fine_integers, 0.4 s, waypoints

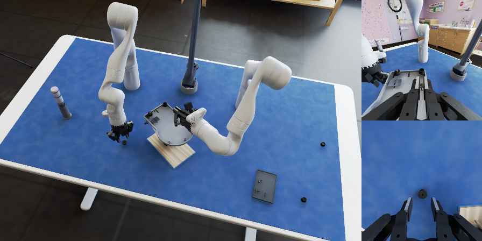R 456 -234 63, 0 0 -100, -76 65 0, 38. L 375 28 257, -61 -73 -31, -77 64 0, 7. Camera 1166 220 1309, -57 -13 -81, -24 97 2
45576,-23368,6304,-13178,28453,29,3845,37543,2840,25737,8127,-17473,5961,654

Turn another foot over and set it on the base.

45582,-23353,6307,-13178,28456,29,3846,34407,-911,25410,8124,-17470,5954,655
